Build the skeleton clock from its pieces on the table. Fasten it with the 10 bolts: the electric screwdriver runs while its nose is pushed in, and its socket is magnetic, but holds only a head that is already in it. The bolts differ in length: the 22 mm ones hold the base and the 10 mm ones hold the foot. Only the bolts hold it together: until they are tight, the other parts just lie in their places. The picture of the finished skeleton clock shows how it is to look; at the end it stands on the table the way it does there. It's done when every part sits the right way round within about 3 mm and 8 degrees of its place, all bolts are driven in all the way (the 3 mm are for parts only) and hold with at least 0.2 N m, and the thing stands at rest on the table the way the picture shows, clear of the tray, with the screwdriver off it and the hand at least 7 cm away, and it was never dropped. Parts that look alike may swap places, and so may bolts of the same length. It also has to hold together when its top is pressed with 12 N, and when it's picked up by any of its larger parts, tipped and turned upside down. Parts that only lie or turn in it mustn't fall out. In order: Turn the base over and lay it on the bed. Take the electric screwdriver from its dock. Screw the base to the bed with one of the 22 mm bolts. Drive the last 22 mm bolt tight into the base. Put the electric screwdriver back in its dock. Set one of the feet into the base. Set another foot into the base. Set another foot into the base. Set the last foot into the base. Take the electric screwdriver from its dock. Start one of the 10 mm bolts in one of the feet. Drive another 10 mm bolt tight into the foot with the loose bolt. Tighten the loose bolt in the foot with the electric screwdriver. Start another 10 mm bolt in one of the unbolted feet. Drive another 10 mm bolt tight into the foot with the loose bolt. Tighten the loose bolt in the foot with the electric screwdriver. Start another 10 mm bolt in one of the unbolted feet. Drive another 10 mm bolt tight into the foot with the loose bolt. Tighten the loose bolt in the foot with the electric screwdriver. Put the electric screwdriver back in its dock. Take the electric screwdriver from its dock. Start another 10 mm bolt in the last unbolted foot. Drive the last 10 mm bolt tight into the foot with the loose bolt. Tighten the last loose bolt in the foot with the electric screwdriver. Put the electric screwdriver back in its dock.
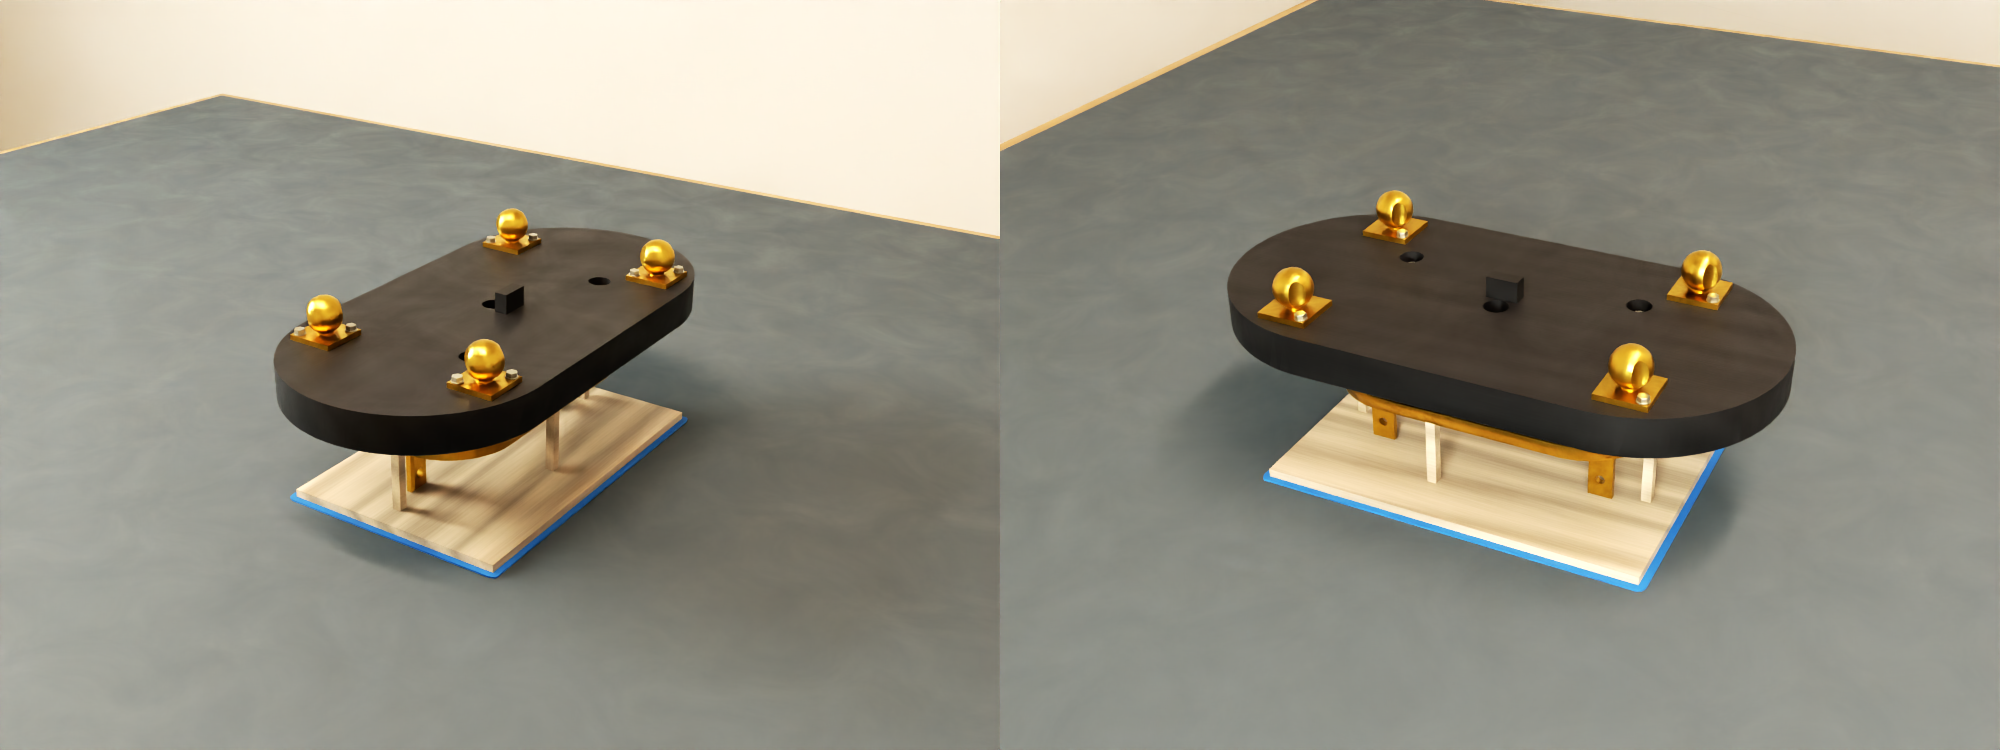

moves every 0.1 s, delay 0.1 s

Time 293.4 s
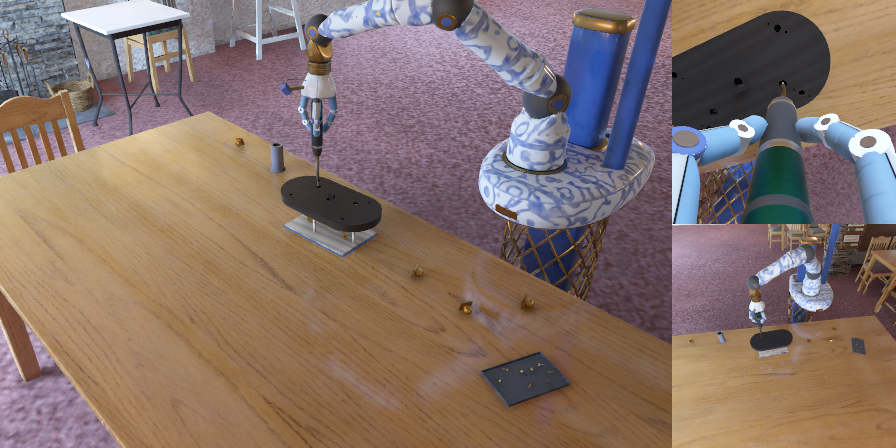C533 R493667628493600496507504600022t500477646i516509646m486508646e566582590

Rt502530482
Rt502530482
R501500500t502530482m531481476
R501501500t502530482
R501502500t502530482
R501504500t502530482i465477467
R501504500t502530483
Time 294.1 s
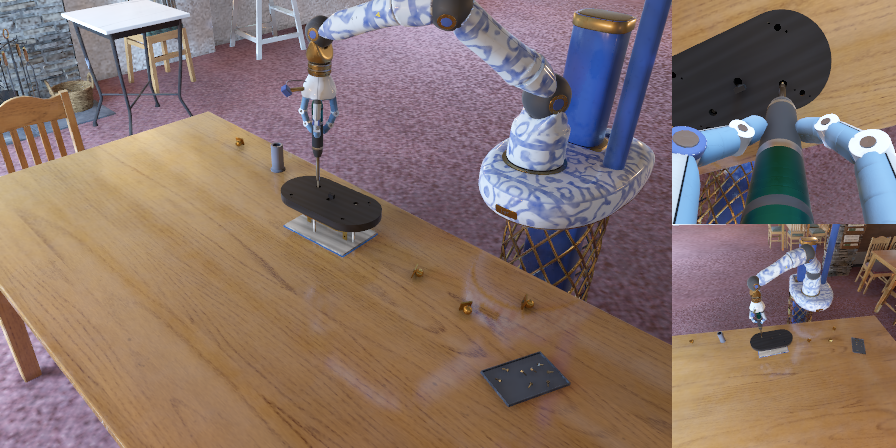C533 R493669628493600496507504600022t500477646i516509646m486508646e566583590

R501502500t502530482
R500501501t502530482
R500501501t502530482
Rt502530483
R500501500t502530483
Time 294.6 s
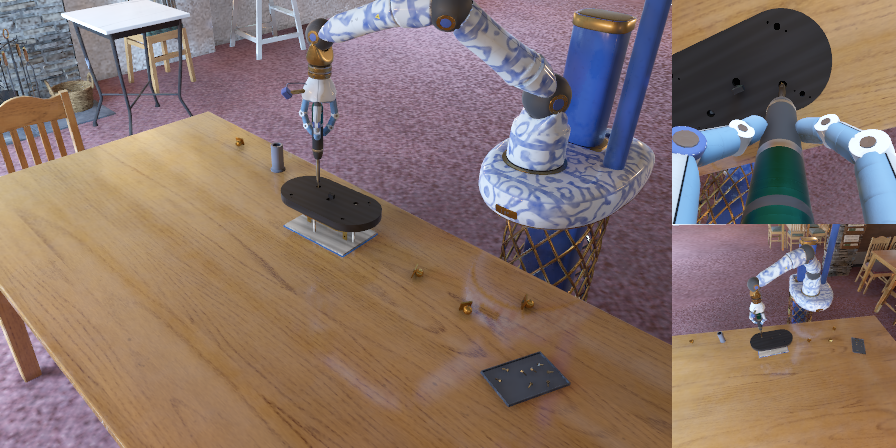C533 R493670628493600496507504600022t500477646i516509646m486508646e566583590

Rt502530483
Rt502530482
Rt502530482
Rt502530482
Rt502530482
Rt502530482
Rt502530482
Rt502530482m531482475
Rt502530482
Rt502530482
Rt502530483
Rt502530483
Rt502530483
Rt502530483
Rt502530483
Rt502530483
Rt502530483
Rt502530483
Rt502530483
Rt502530483
Rt502530483
Rt502530483
Rt502530483i465477468
Rt502530483
Rt502530483
Rt502530482
Rt502530482
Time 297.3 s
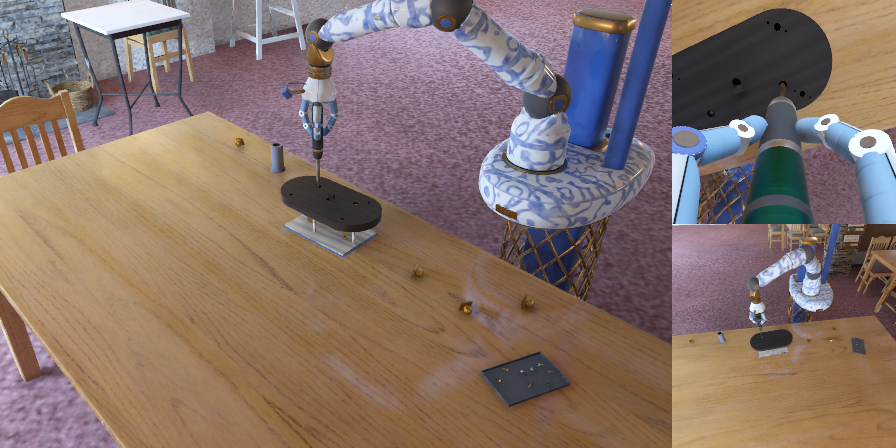C533 R493670628493600496507504600022t500477646i516509646m486508646e566583590

Rt502530483
Rt502530483
Rt502530483
Rt502530483
R500499500t502530483
R500498500t502530483
R500497500t502530482i465477467
Rt502530482
Rt502530482
R500499501t502530482
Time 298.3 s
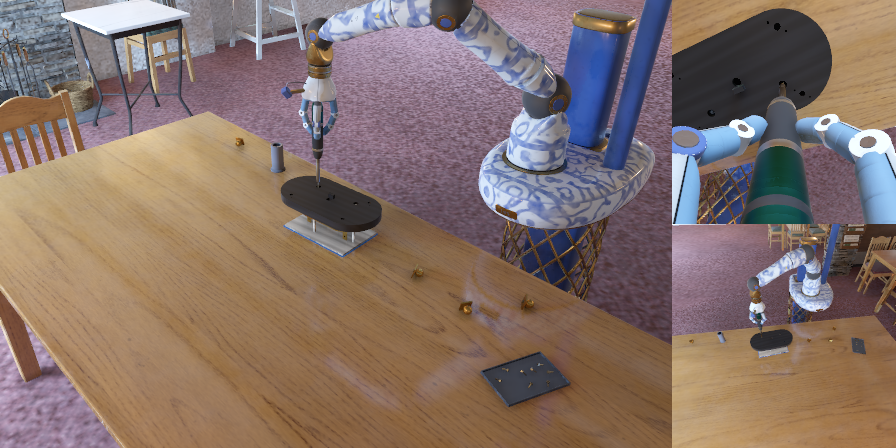C533 R493670628493600496507504600022t500477646i516509646m486508646e566583590

R500500501t502530482
R501501500t502530482
R501501500t502530482
Rt502530483i465477468m531483476
R500501500t502530482
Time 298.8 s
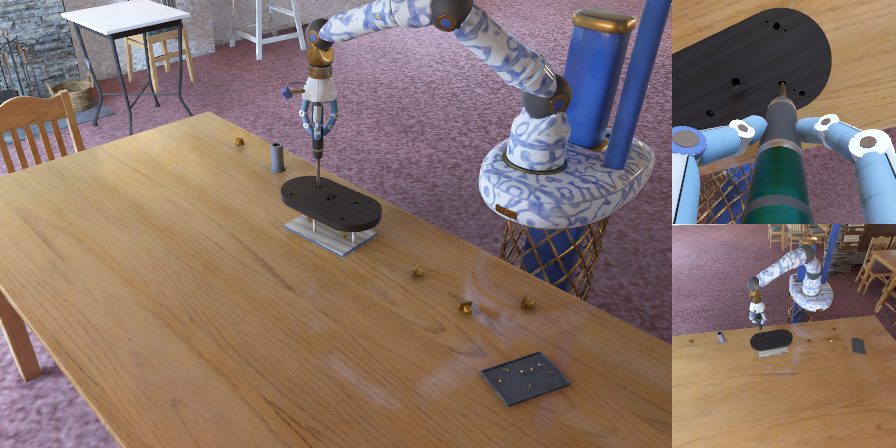C533 R493670629493600496507504600022t500477646i516509646m486508646e566583590

Rt502530482
Rt502530482i466477468
Rt502530482
Rt502530482
Rt502530482
Rt502530483i466477469
Rt502530483
Rt502530482
Rt502530482
Rt502530482
Rt502530482
Rt502530482
Rt502530483
Rt502530483
Rt502530482
Rt502530482
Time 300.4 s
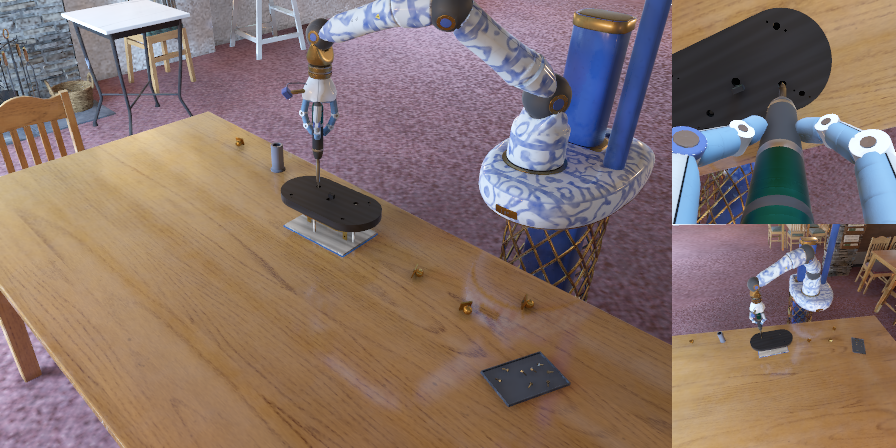C533 R493670629493600496507504600022t500477646i516509646m486508646e566583590

Rt502530482
Rt502530483
Rt502530483
Rt502530483
Rt502530482
Rt502530482
Rt502530482
Rt502530483
Rt502530483
Rt502530483
Rt502530482
Rt502530482
Rt502530483
R500500500t502530483
R500499499t502530483
R500497499t502530482
R500496500t502531482
Rt502531482i465477468m531482475
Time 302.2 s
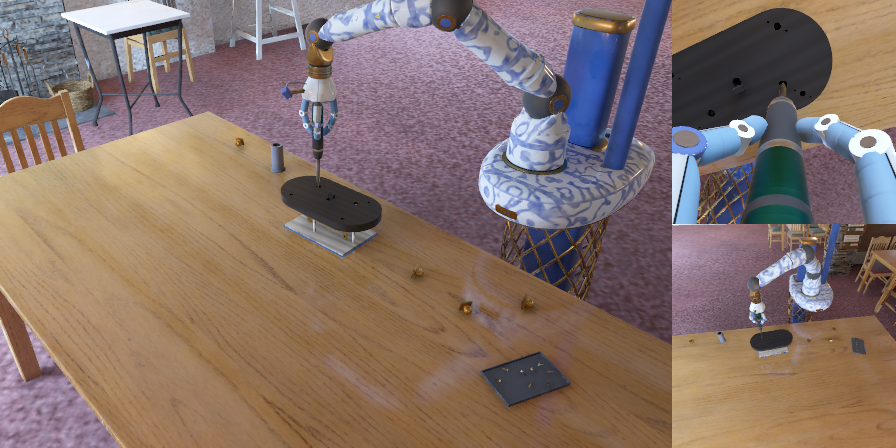C533 R493670628493600496507504600022t500477646i516509646m486508646e566583590

R501499500t502530482
R501500500t502530482
R500501500t502530482
R500501500t502530482
R500501500t502530482
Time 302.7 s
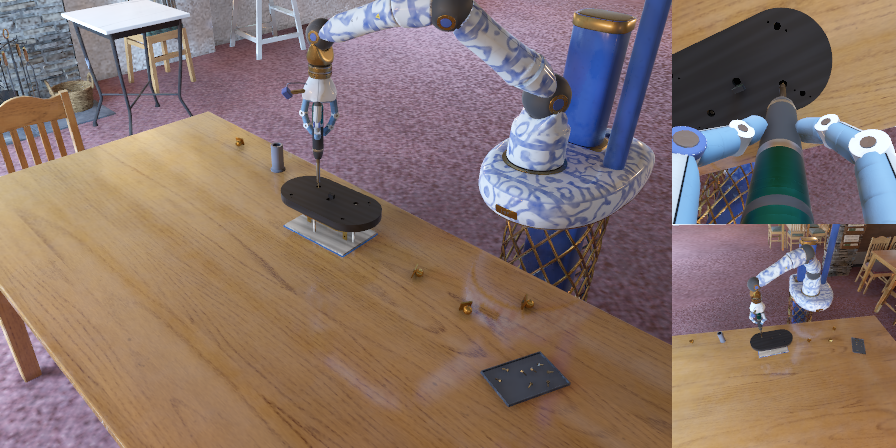C533 R493670628493600496507504600022t500477646i516509646m486508646e566583590

Rt502530482
Rt502530482
Rt502530482
Rt502530482
Rt502530482
Rt502530482
Rt502530482
Rt502530482
Rt502530482
R501499500t502530482
R501500500t502530482
R501502500t502530482
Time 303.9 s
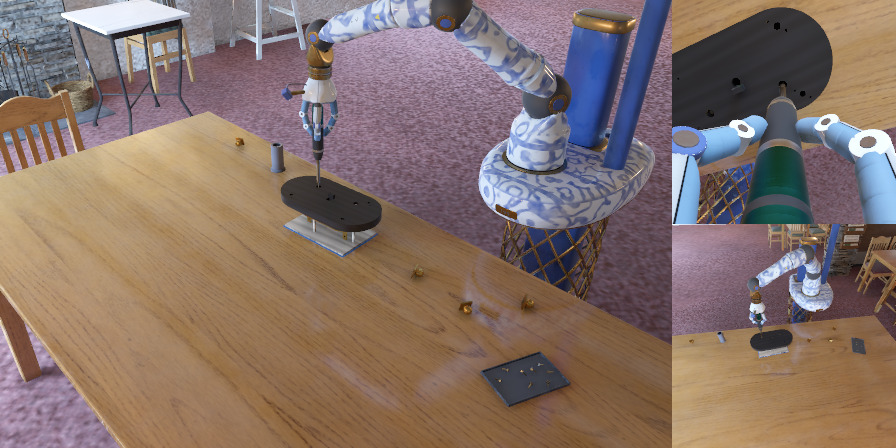C533 R493671628493600496507504600022t500477646i516509646m486508646e566583590

R500503500t502530482
R500504500t502530482
R500504500t502530482
R500503500t502530482
R500503500t502530482
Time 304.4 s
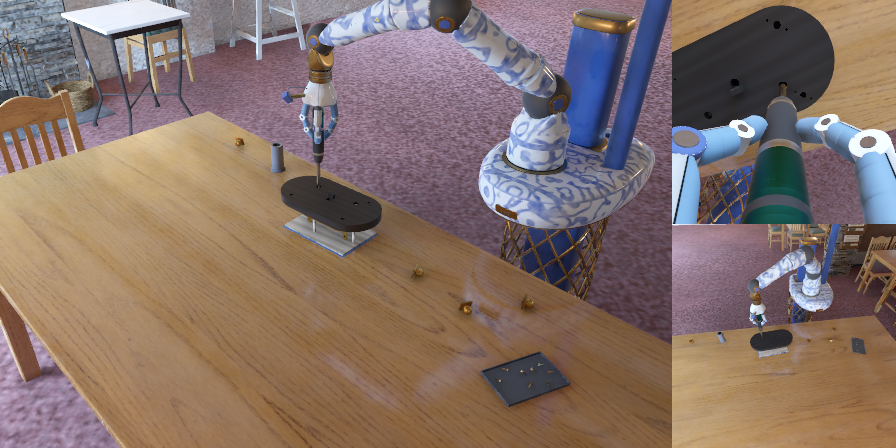C533 R493673628493600496507504600022t500477646i516509646m486508646e565584590

R501503500t502530482
R501502500t502530483i466477469
R500504499t502530483
Rt502530483
R500503500t502530483
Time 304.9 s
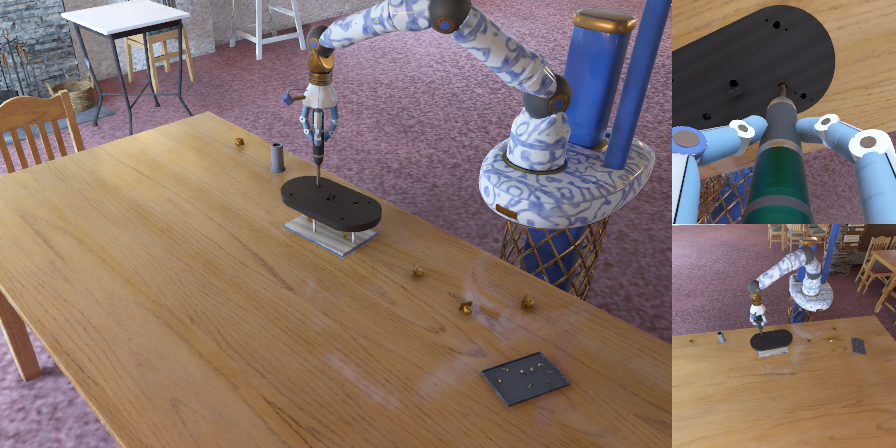C533 R493674628493600496507504600022t500477646i516509646m486508646e565584589

R500503500t502530483
R500503499t502530483
R501503499t502530483
R501503500t502530483
Rt502530482
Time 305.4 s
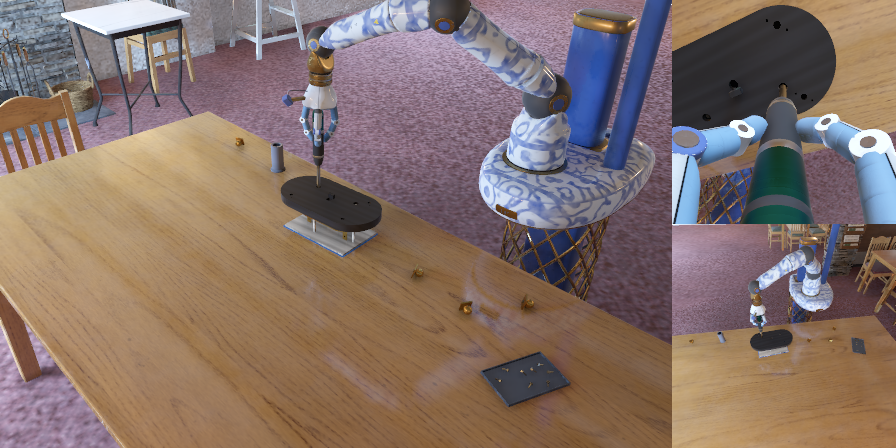C533 R493675628493600496507504600022t500477646i516509646m486508646e565584589

R500503501t502530483
Rt502530483
R499503501t502530483
Rt502530483
R500503499t502530483
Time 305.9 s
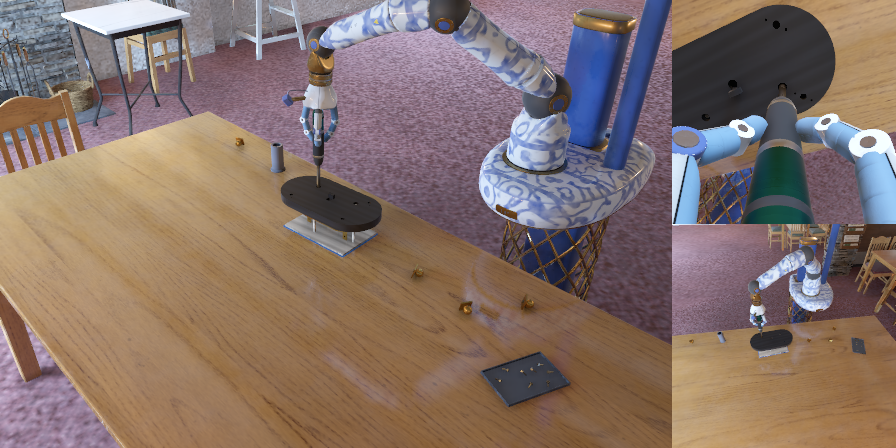C533 R493675629493600496507504600022t500477646i516509646m486508646e565585590

Rt502530483
Rt502530483
R501503500t501518492i479486486m518489489
Rt500502499i498498499m502499499
Rt500499500i501500500m499500500
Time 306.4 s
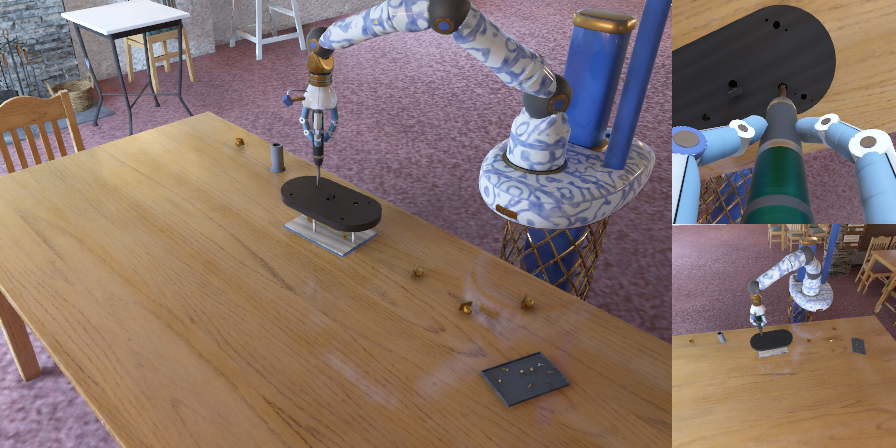C533 R493675628493600496507504600022t500477646i516509646m486508646e565584590

Rt500499500i501500500m499500500
Rt500499500i501501500m499501500
Rt500498500i501501500m498501500
Rt500493500i507505500m490505500
Rt500491500i509506500m489506500
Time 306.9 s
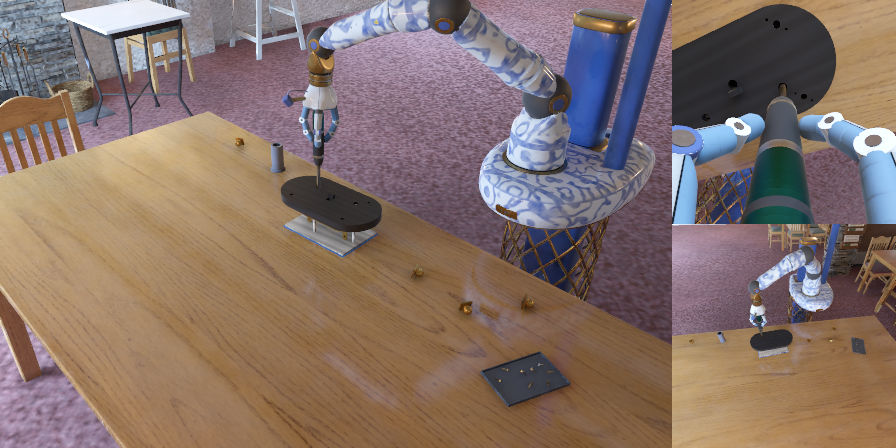C533 R493675628493600496507504600028t500474646i519510646m484510646e565584590

Rt500494500i507504500m492505500
Rt500500501i503502500m496502500
Rt500503500m499500500
hold
Rt500502500
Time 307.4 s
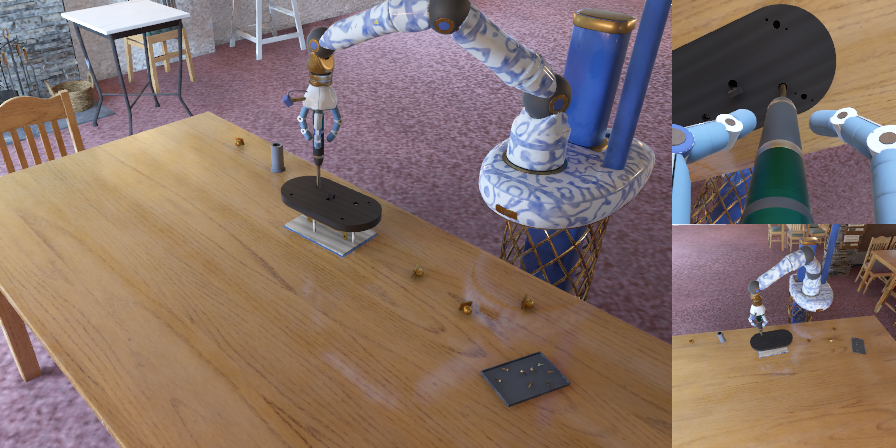C533 R493675628493600496507504600046t500468647i526515646m474515646e565584590

hold
hold
hold
R501502500501500499500
R502502501503500497500
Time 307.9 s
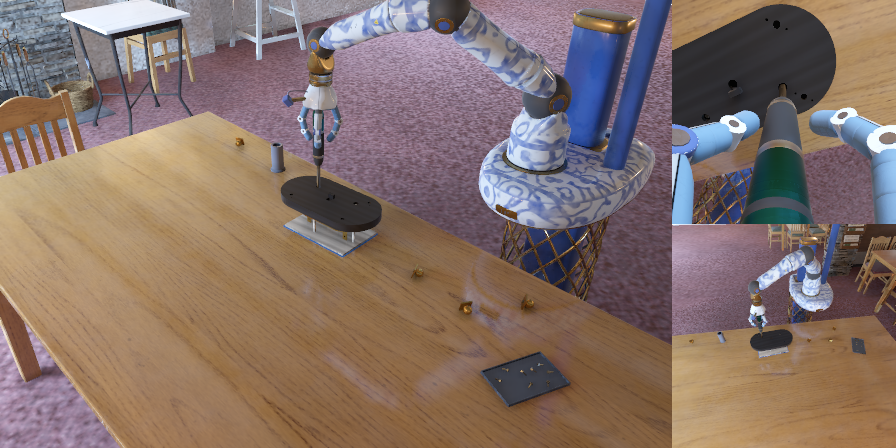C533 R493675628493600496507504600044t500470647i526515646m474515646e565584590

R502501502503500496500
hold
hold
hold
Rt500505500i496498500m504498500
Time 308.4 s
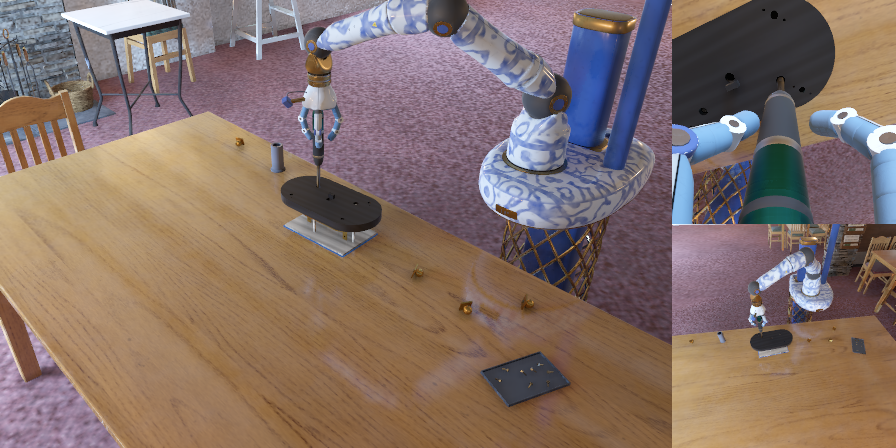C533 R494675629496600499507501600044t500470647i526515646m474515646e564586589

hold
Rt500505500m504498500
Rt500499500i496498500m504498500
Ri496498500m504498500
Ri496498500m504498500
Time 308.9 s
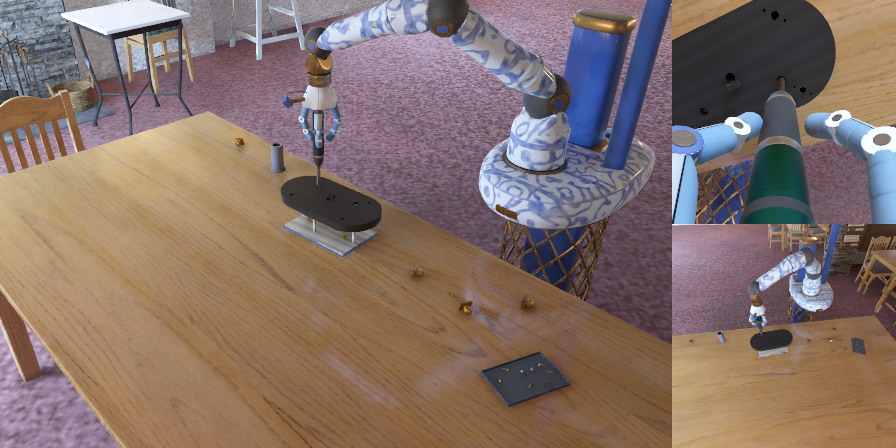C533 R494675629496600499507501600036t500473647i522513646m478513646e564586589

Ri496498500m504498500
Ri496498500m504498500
Ri496498500m504498500
Ri496497500m504498500
Ri501500500m504497500
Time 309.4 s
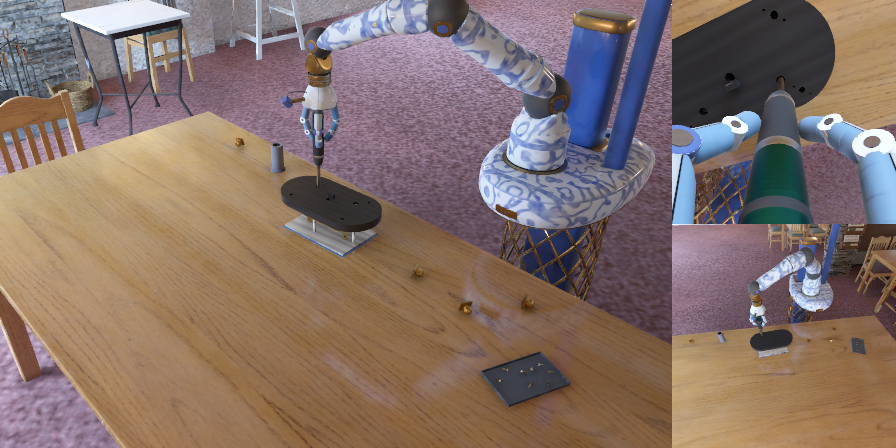C533 R494675629496600499507501600030t500471647i517511647m483510647e564586589

Rm504497500
Rm504497500
Rm505498500
R500503500t500506498i494496497m506497497
R500504500t500518493i479487488m520489486
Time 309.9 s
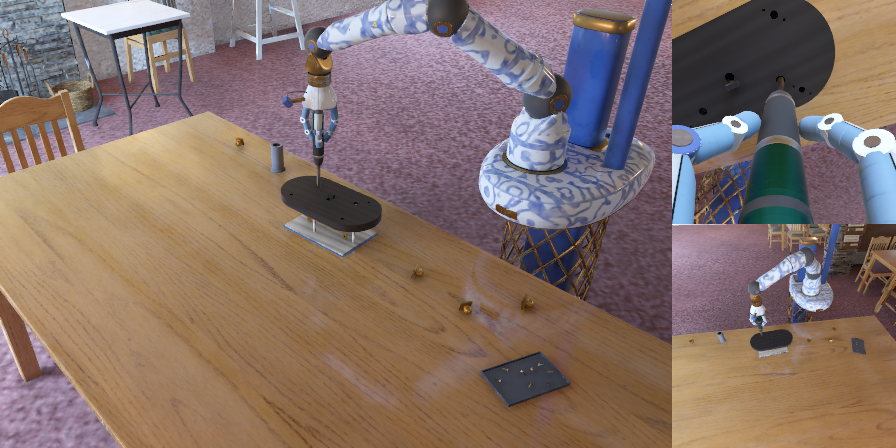C533 R494675629496600499507501600027t500471647i518511647m488507647e564586589

R500504500t500529485i467481475m531482472
R500505500t500532482i464479470m535479466
R501505500m534480467
R501505500
R500506500
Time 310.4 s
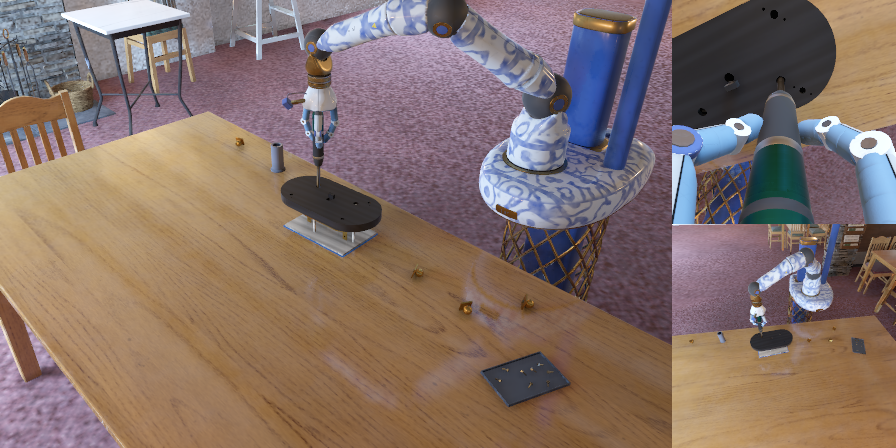C533 R494676629497600499507501600021t500475646i515510645m490506646e564586589

R500507500
R500507500
Ri467478471
R499507500m533479468
hold
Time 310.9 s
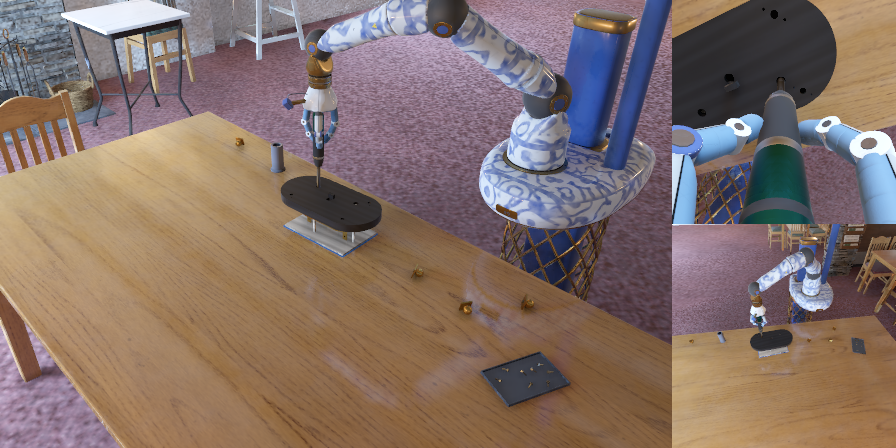C533 R494676629496600499507501600020t500475646i515510645m491506645e564586589

R500508500
R500508500
Ri466479471m534480468
hold
hold
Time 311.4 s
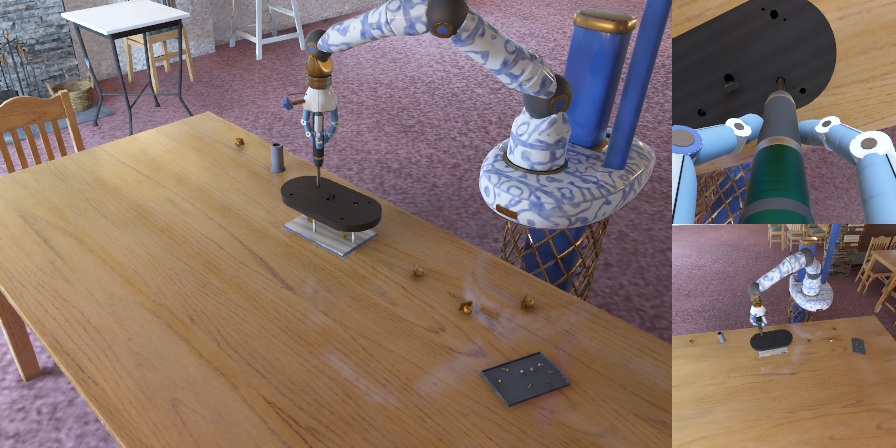C533 R494676629496600499507501600020t500475646i514510645m490506645e563586589

R500508500i466478471
hold
hold
R500509499
hold
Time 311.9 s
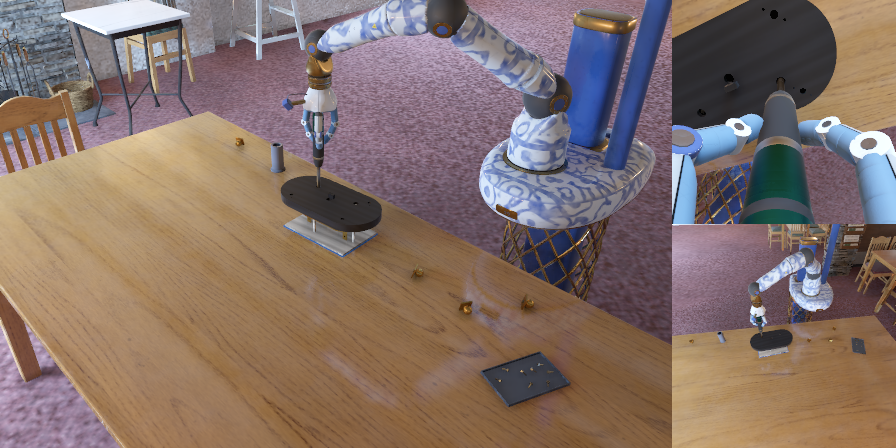C533 R494676629496600499507501600020t500475646i514510645m490506646e563586589

hold
R499509500
hold
R499509499
hold
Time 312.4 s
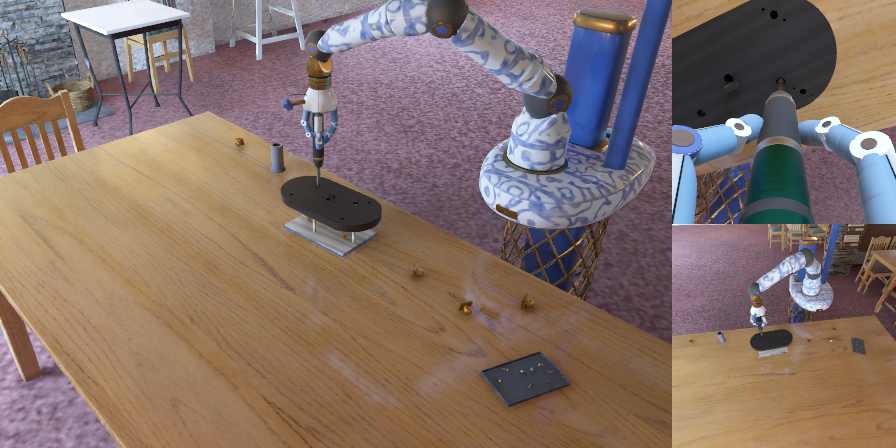C533 R494677629496600499507501600020t500475646i514511645m490506645e563586589

hold
R500509500
R499509500
hold
R500510500
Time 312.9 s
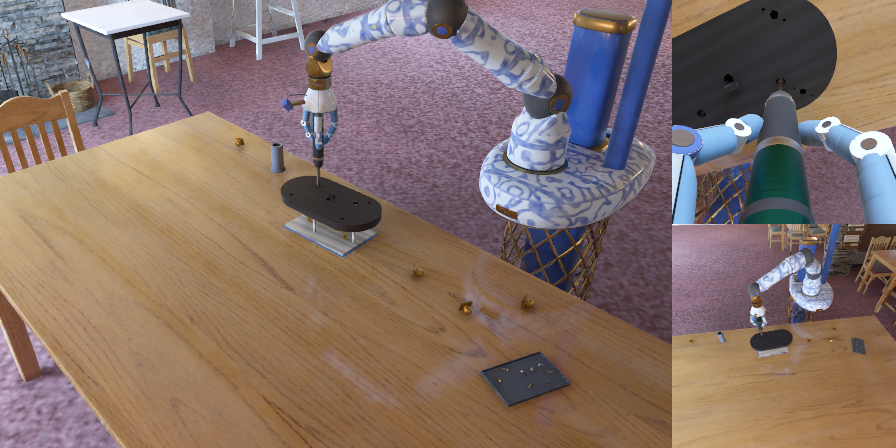C533 R494677629496600499507501600020t500475645i514511645m490506646e563587589

hold
hold
hold
hold
hold
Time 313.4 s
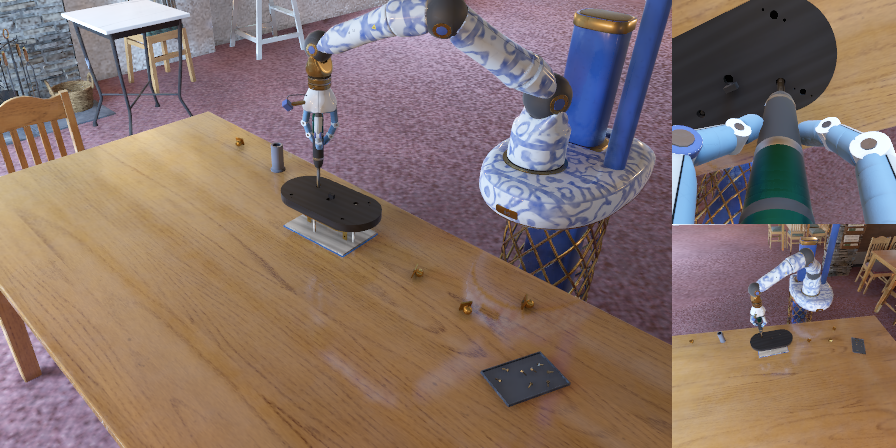C533 R494677629496600499507501600020t500475646i514511645m490506646e563587589

hold
R500510499
hold
hold
hold
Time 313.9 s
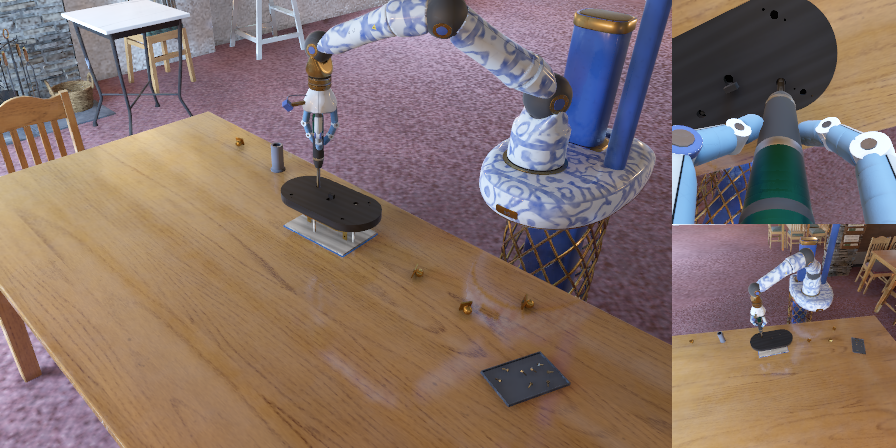C533 R494677629496600499507501600020t500475645i514511645m490506645e563587589

hold
hold
hold
hold
hold
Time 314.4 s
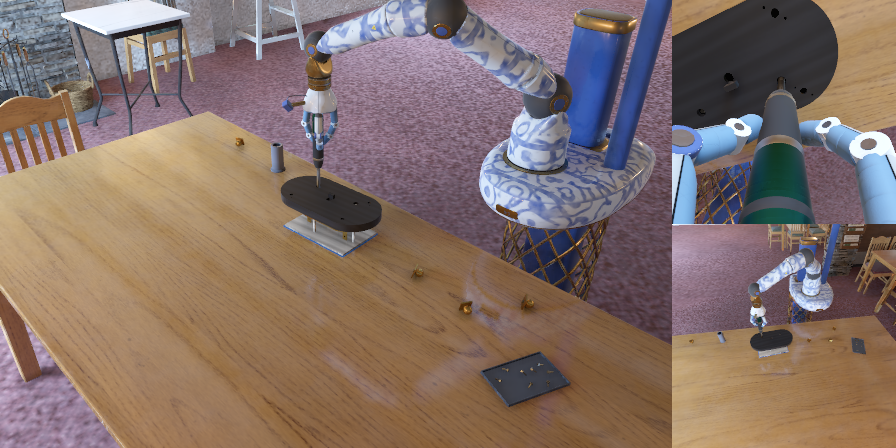C533 R494677629497600499507501600019t500475645i514511645m493507645e563587589

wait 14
R499507499
R499504499
R499500500
R499496500
R500494500
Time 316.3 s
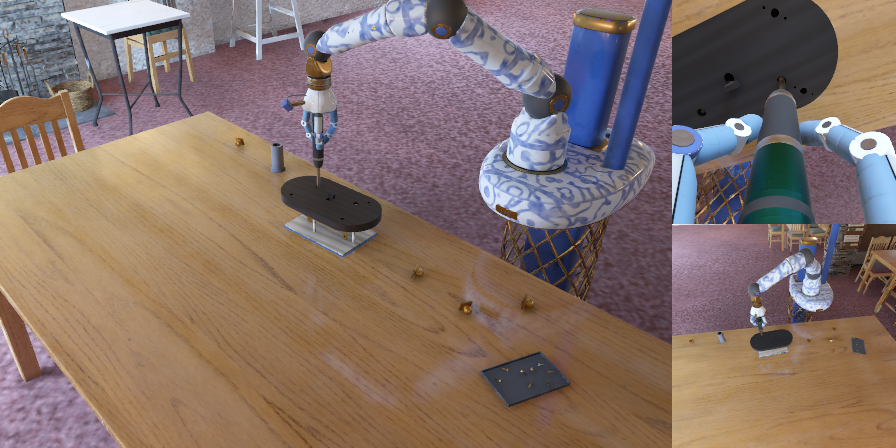C533 R494676629497600499507501600019t500475645i514511645m493507645e563587589

R499492500e502498496
R499487500
R500484500e503497495
R500484500
R500487499
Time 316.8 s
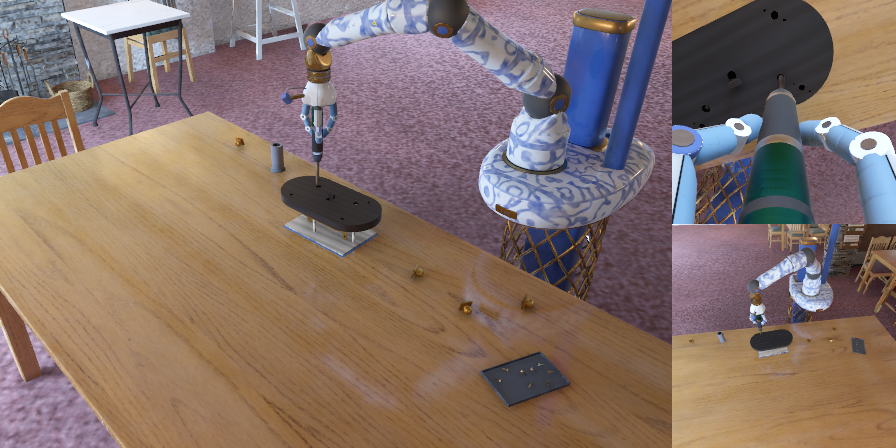C533 R494671629497600500507501600019t500475646i514511645m493507645e564586587

R500492500
hold
hold
hold
hold
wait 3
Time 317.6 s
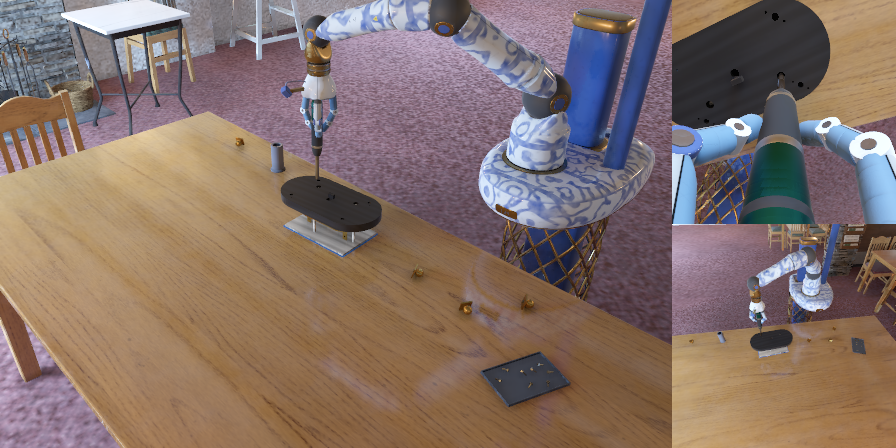C533 R494668629497600500507501600019t500475646i514511645m493507645e565585587

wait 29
B500497500
B500490500
B500480500
B501470500
B501463500
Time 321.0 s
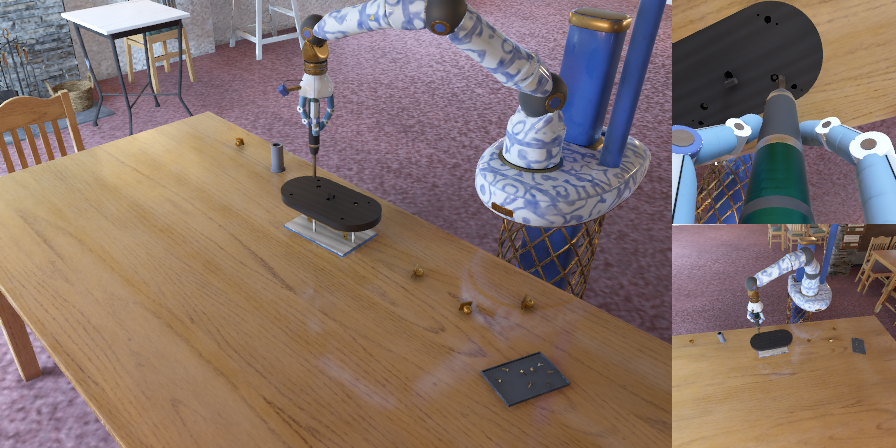C533 R491668632497600500507501600019t500475646i514511645m493507645e561585590

B501457500
B501454500
B501453500
B501454500
B501459500
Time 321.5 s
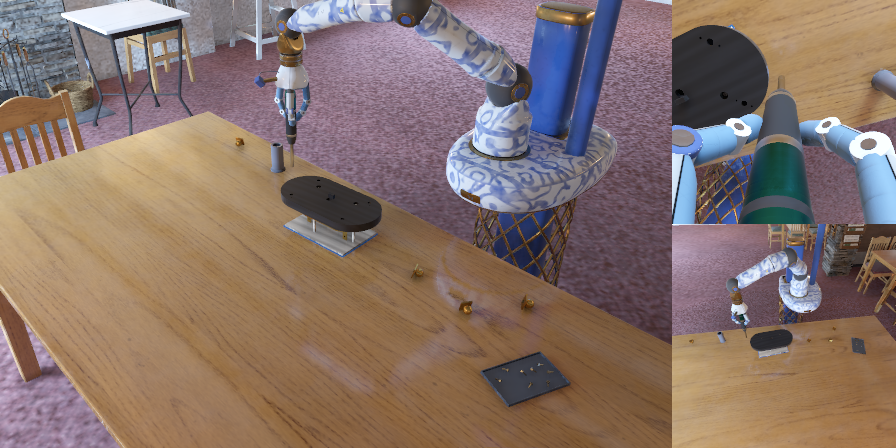C533 R474668649497600500507501600019t500475646i514511645m493507645e545585607

B501466500
B501474500
B500483500
B500492500
hold
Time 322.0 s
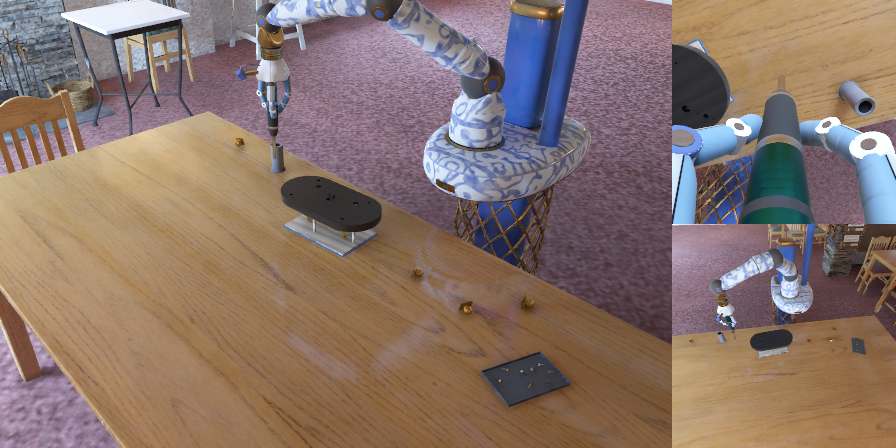C533 R461668661497600499507501600019t500475646i514511645m493507645e533585619

hold
hold
hold
hold
hold
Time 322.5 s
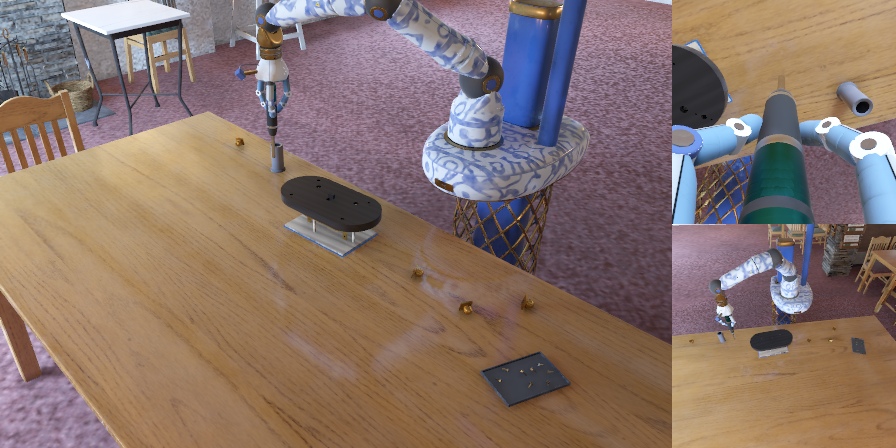C533 R461668661497600499507501600019t500475646i514511645m493507645e532585619

hold
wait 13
R500497500
R499494500499501501500
R495489498498502503500
R490486495497503504500
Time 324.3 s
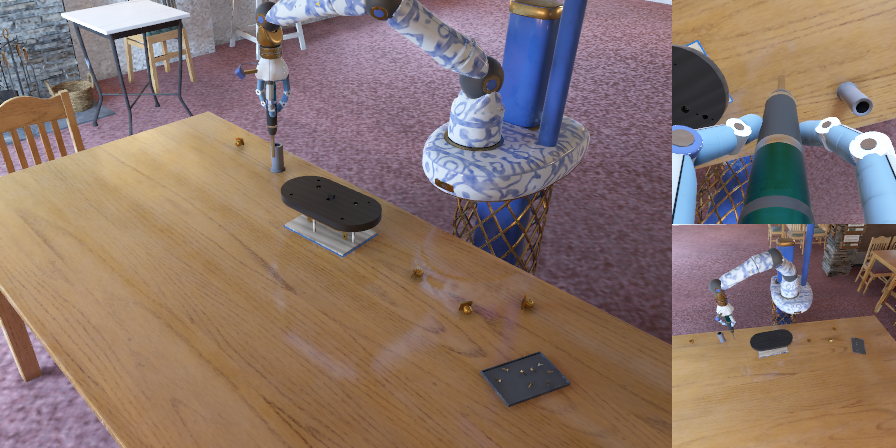C533 R461667661496600499508501600019t500475646i514511645m493507645e533584619

R486484492495504506500
R483484490493505508500
R481484490492506509500
R480485490492507509500
R480487489492507510500
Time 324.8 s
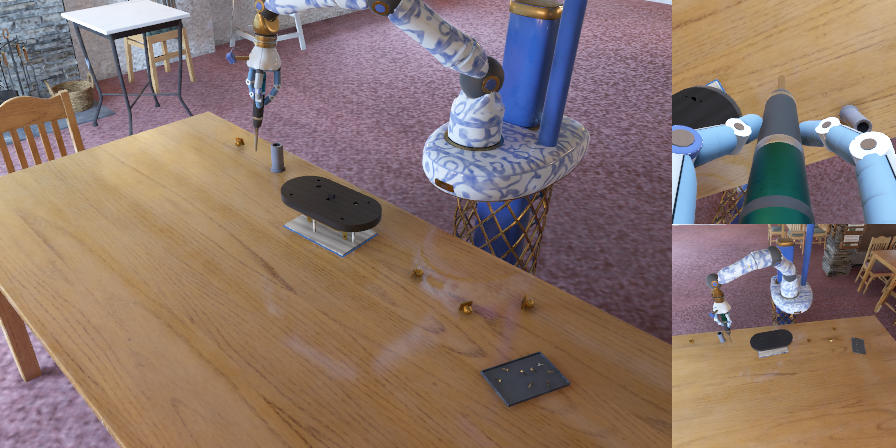C533 R453660656484598490515513598019t500475646i514511645m493507645e534583622

R480487489492507510500
R481487491491508509500
R480487493491509510500i467477471
R479488493491509510500
R479488493490509510500
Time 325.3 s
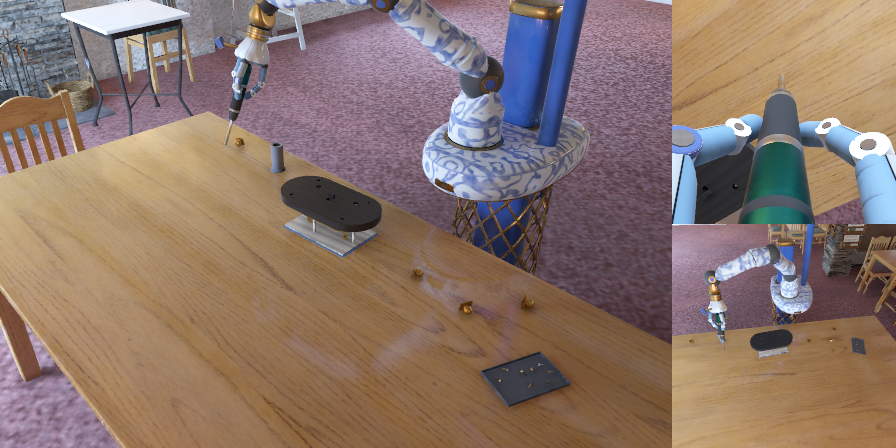C533 R441654650464591479526531591019t500475645i513511645m493507645e534581624

R479489495490510510500
R479490495490510510500
R479491496489510509500i468477471
R480490498489511509500
R480490501489512510500
